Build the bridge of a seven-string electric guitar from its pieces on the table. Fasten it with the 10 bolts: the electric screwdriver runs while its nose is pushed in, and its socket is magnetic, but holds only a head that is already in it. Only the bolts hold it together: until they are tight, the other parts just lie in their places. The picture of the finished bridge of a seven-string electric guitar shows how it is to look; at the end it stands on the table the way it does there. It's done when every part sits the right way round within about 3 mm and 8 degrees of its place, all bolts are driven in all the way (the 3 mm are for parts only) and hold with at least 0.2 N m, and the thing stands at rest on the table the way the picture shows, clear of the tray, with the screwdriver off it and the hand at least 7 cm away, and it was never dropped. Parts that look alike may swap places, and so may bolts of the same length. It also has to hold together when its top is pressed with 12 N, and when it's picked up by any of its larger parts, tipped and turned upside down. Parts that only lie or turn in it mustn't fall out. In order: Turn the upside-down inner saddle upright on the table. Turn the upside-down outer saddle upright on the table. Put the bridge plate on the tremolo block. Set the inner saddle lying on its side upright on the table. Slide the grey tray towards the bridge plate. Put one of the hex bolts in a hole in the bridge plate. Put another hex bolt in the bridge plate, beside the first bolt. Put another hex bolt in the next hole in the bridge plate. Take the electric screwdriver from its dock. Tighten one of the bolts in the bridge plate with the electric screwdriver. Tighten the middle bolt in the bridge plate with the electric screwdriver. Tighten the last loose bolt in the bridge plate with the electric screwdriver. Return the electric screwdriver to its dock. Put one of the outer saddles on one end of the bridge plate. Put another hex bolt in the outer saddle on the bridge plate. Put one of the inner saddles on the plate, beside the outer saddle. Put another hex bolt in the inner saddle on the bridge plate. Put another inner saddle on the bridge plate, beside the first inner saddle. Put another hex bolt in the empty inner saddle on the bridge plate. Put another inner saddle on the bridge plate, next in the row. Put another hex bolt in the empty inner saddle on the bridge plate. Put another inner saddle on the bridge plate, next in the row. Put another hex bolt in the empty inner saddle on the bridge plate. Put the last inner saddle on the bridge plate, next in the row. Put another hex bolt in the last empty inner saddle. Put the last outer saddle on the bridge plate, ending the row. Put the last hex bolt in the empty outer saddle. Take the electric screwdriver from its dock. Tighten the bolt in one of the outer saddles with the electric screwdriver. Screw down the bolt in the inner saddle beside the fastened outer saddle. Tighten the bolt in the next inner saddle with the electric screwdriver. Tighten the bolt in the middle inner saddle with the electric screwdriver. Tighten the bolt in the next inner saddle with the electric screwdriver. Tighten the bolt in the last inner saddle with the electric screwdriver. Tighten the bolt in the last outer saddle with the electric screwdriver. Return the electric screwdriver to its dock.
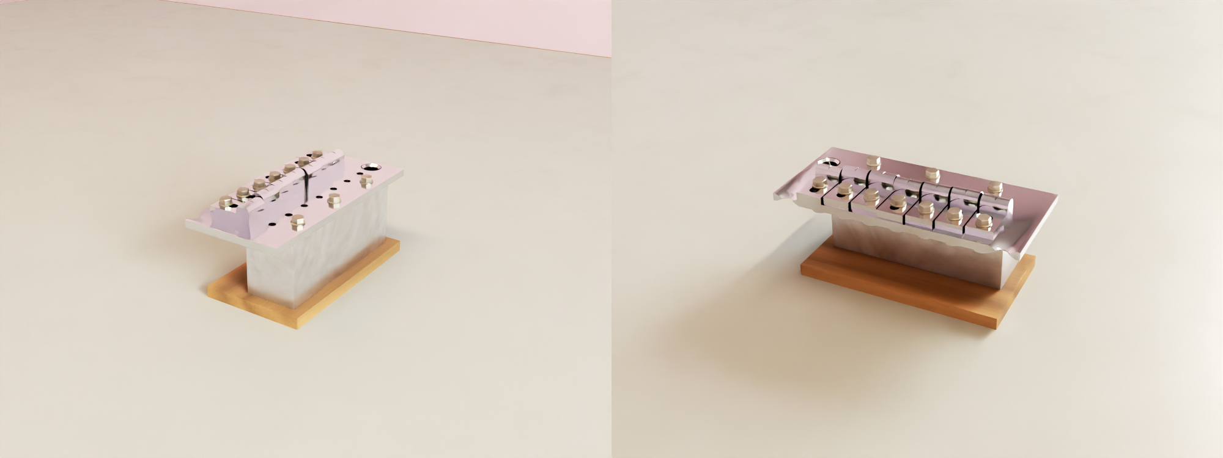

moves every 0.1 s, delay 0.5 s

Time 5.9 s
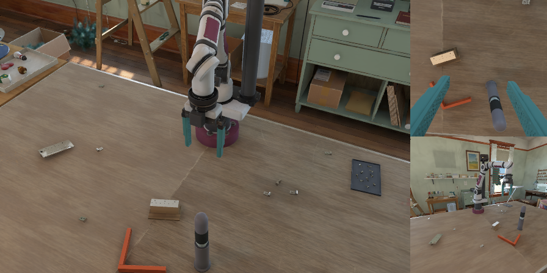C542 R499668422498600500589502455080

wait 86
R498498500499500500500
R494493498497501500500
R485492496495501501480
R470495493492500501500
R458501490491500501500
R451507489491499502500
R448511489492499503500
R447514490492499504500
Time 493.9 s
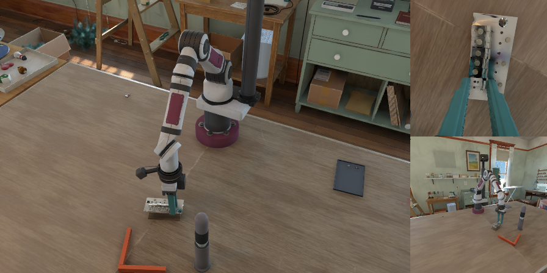C542 R472730420500600497507503600023

hold
hold
hold
hold
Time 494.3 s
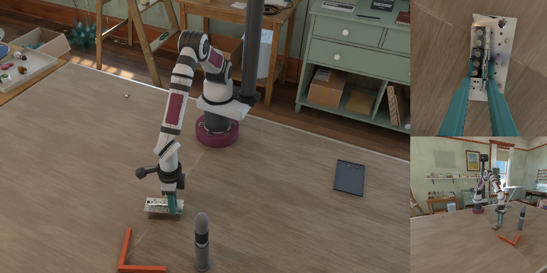C542 R472730421500600497508503600023

R501501500
R501502500
R501503500
hold
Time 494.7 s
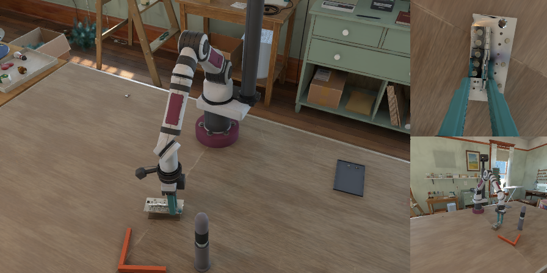C542 R472730421500600497507503600023

R501503500500500500500
hold
hold
hold
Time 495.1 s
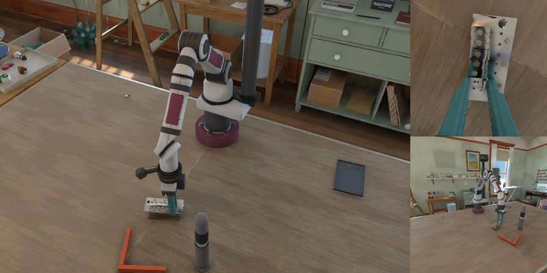C542 R472730421500600497507503600023

hold
hold
hold
hold
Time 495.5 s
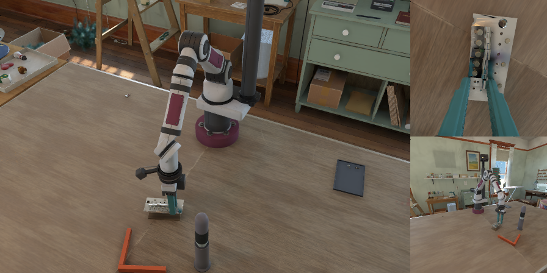C542 R472730421500600498507502600023

hold
hold
hold
hold
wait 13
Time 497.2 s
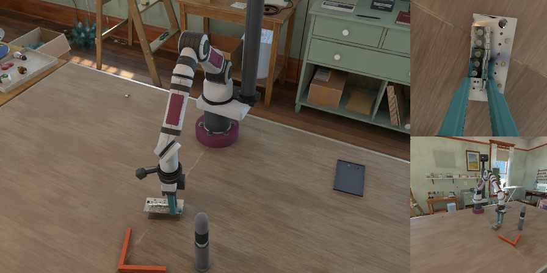C542 R472730421500600498507502600023

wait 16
R501503500500500500515
R501503500500500500507
hold
hold
hold
hold
hold
hold
hold
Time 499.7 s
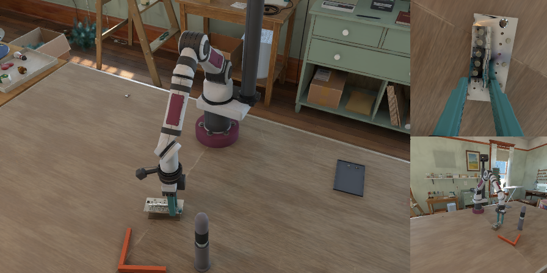C542 R472730420500600498507502600030

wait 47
R500502500
R500496500
R503488500
R512478498498499500500
R523474496498499500487
R536479495499500500500
R545487493
R550492495500501499500
R553494497501502499500
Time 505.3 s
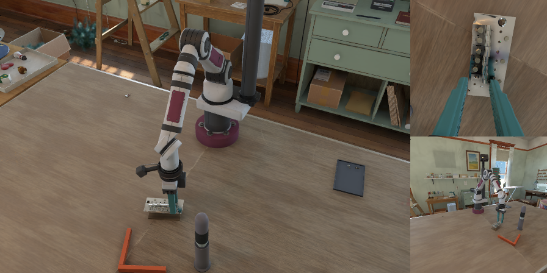C542 R473727420500600497507503600030

R554495499
R555496501501501498500
R555498504501501498500
R555499505501502499500
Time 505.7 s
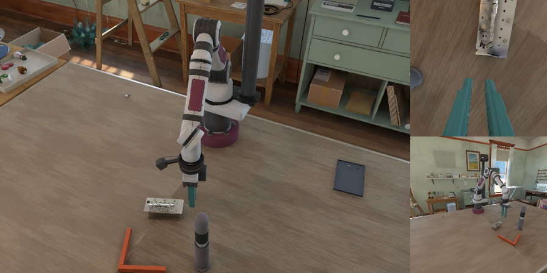C542 R489719418499600495507505600017

R554499505501502499500
R553499505
R552500508501501499500
R552501511
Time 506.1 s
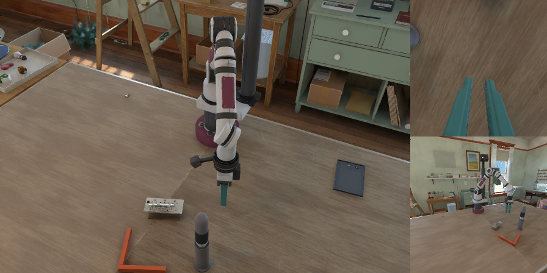C542 R512717418499600497509503600017

R552502513501502498500
R553504514
R552504515501502499500
R551503517
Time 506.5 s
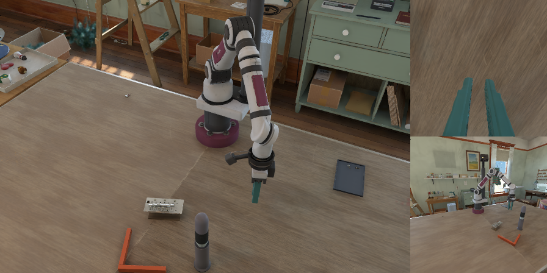C542 R536716420499600498511503599017

R552502519500502499500
R552502522
R551504524500502499500
R549506525500502498500
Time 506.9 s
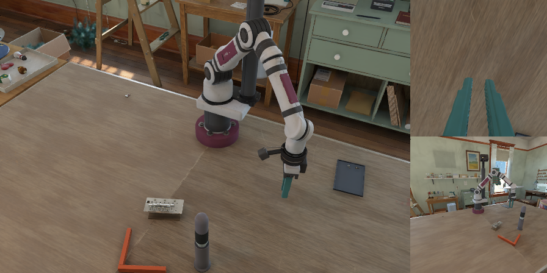C542 R558717425499600499513501599017

R545508527500502498500
R543508529500503498500
R543509532500503498500
R544510534500502499500
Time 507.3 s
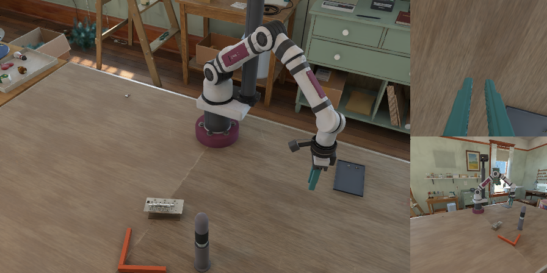C542 R580718434498600499516502599017

R542510535500502499500
R539510535500503498500
R536512534
R533516532500502498500
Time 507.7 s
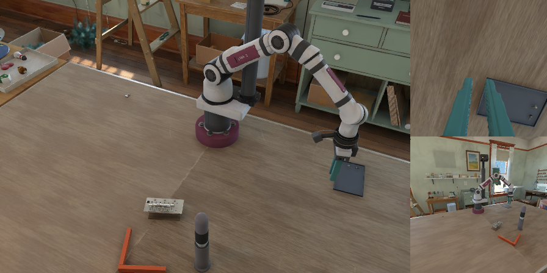C542 R597721444499600498519502598017

R526518527
R519518520501500499500
R512515512501499500500
R507512506
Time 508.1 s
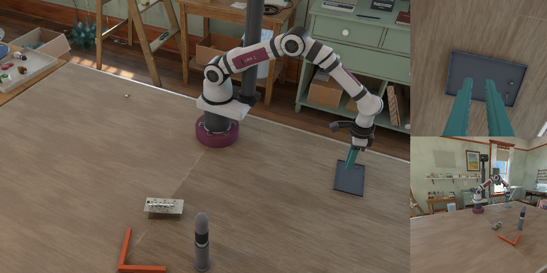C542 R617726461500600497524502597017

hold
hold
hold
hold
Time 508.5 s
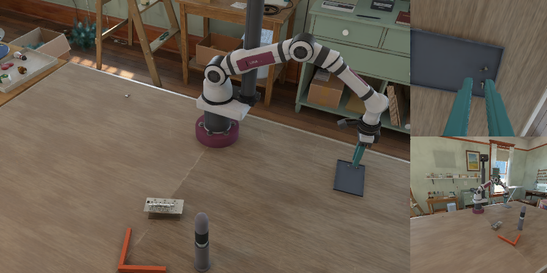C542 R626732470500600498525502597017

hold
hold
hold
hold
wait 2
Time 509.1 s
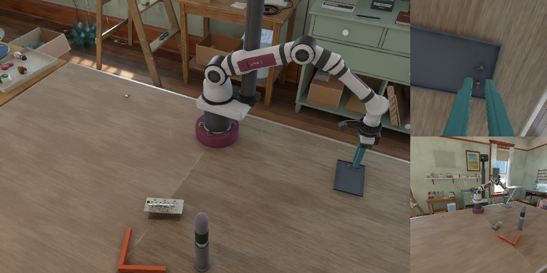C542 R628735472500600498524502597017

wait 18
R500500500500500500497
R500503500500499500507
R501506499500497500500
R501509499500496500500
R501512499500496500500
R501512500
R500508500500499500500
R500504500
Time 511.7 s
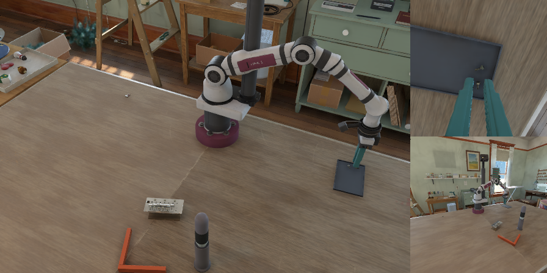C542 R628736472500600498523502597014

R500502500500500500486
hold
hold
R500502500
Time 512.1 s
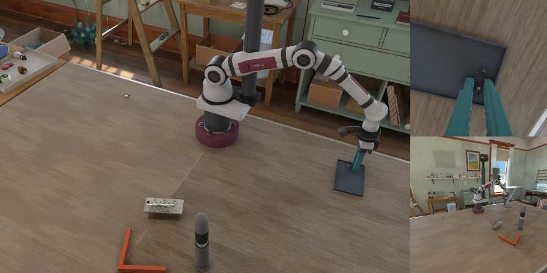C542 R629741472500600498519502598014

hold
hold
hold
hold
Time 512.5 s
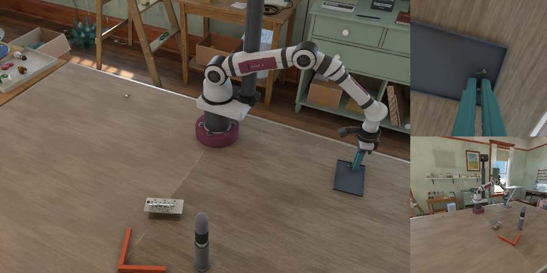C542 R629741471500600498518502598006

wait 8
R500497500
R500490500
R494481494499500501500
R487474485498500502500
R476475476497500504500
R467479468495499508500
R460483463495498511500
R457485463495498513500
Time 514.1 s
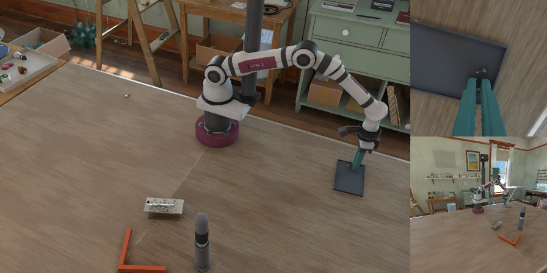C542 R629739471500600498518502598006

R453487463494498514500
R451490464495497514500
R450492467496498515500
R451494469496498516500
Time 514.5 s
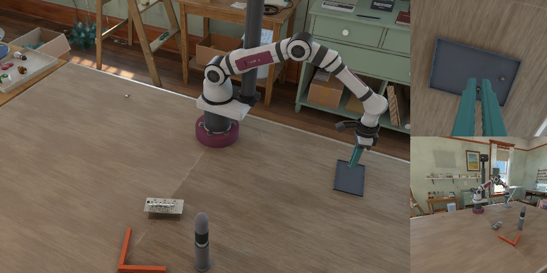C542 R619729462495600494517507598007

R450495471496498516500
R449497473497499517500
R449498475498499518500
R447498475499499518500
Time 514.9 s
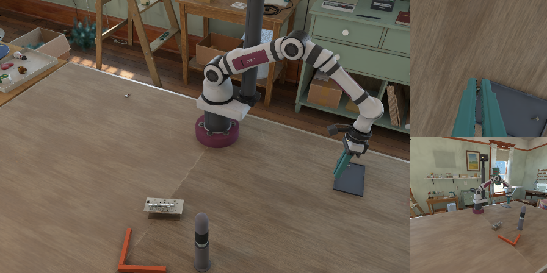C542 R602723448480597487513515598006

R446496477500500518500
R445494479500500518500
R444494482501501518500
R443496484502501518500
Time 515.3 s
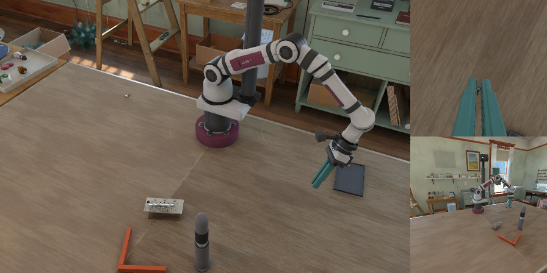C542 R579720434458589482505522597006

R443497486503502519500
R444498488503502519500
R444498488503502518500
R443497488504502517500
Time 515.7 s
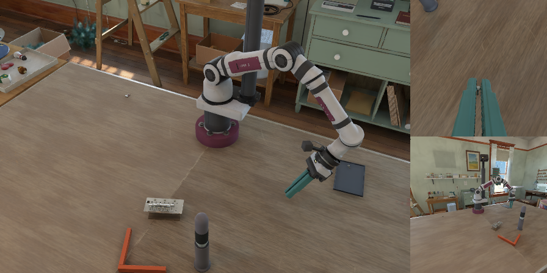C542 R559719425439578482500522598006

R443499490505503517500
R444502492506504517500
R447503495506504516500
R449504498505504515500
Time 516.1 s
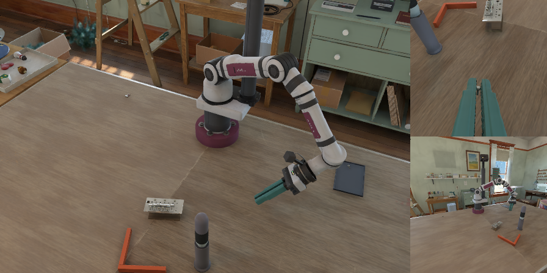C542 R532717418419558487497517599006

R456506500504504512500
R465508501504504508500
R476509502502503505500
R487510502501502503500
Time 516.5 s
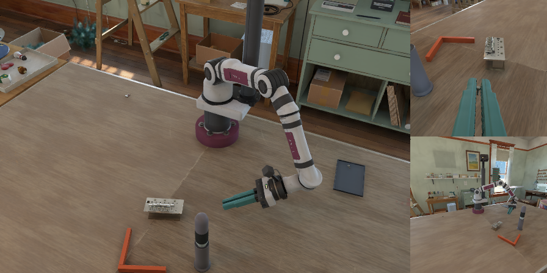C542 R509716414407538496499508600006

R494507501
hold
hold
hold
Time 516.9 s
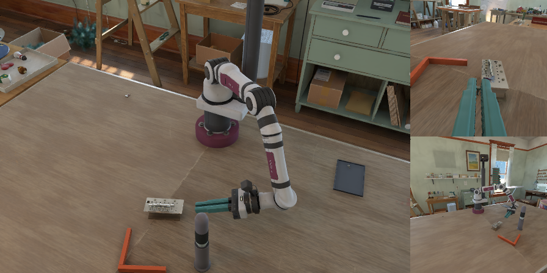C542 R492718414403522503504502600006

hold
hold
hold
hold
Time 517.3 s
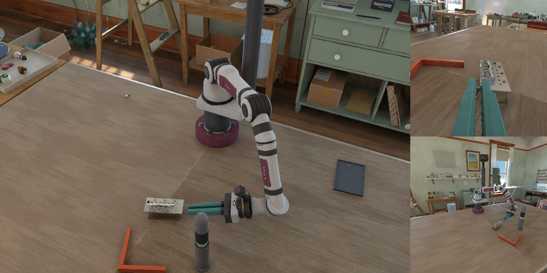C542 R487722414402519506507501600006

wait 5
R496500501
R489500503
R482500506
R477500508
R476500508
R479501507
R485502505
R491503504
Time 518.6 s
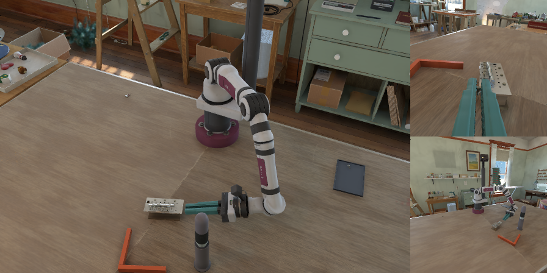C542 R483722415402519506506501600006

R496502502
hold
hold
R500500500
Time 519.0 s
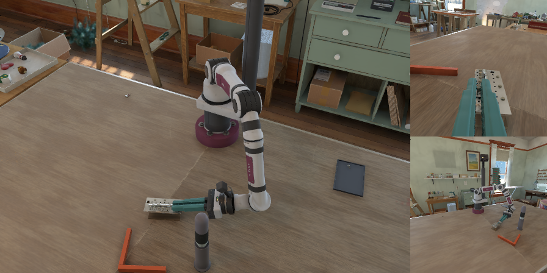C542 R474722418402519506506501600006

hold
R500502500
R500504500
R500504500
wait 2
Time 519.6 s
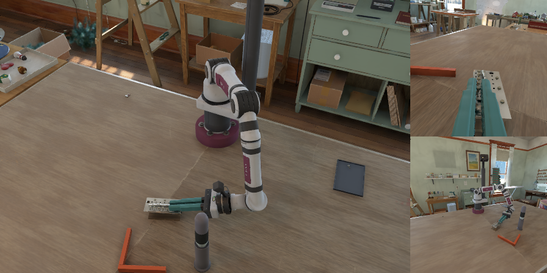C542 R472723419402519506507501600006

hold
hold
hold
hold
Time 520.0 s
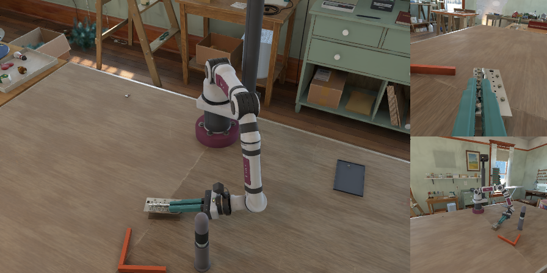C542 R472724419402519506507500600006

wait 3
R500500500500500500515
R500500500500500500505
hold
R501496500
R501489501
R496481504499503499500
R487475509498506498530
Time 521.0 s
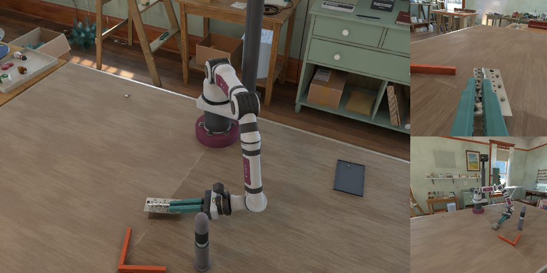C542 R472724419402519506507501600008

R474477517496512496500
R463485525494518493500
R458491530492522492500
R459495532490523492500
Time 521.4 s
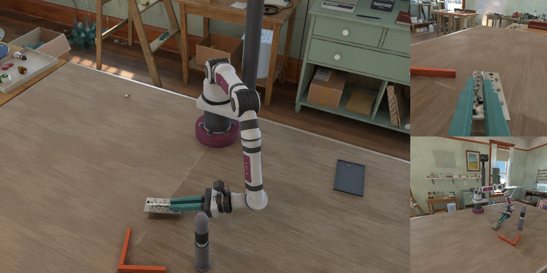C542 R472721419402519507507501600011

R460497534489524492500
R461500536489525493500
R463502539488525494500
R466502542488525494500
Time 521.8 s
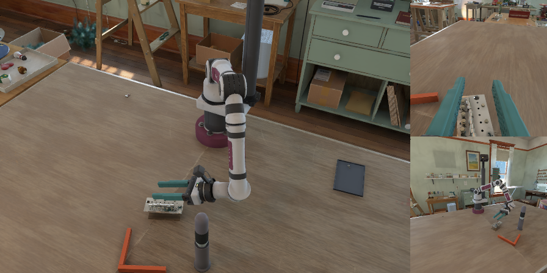C542 R460713428407528524527507596041

R467502545487526495500
R468501546487526496500
R470500545487526497500
R471500543487526498500
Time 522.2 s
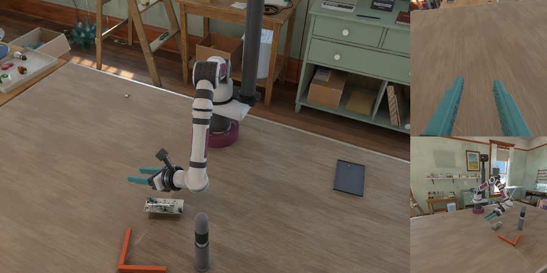C542 R444712441422542546556515581041

R473500543486527499500
R473501544486527500500
R476502545487527501500
R481503546487528502500
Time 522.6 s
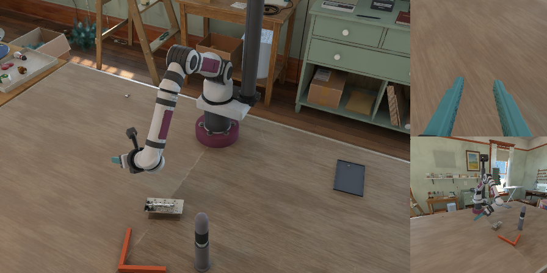C542 R430713461447558561583523551041

R484504547487528503500
R484505548488527504500
R485505549489527505500
R486505552489528505500
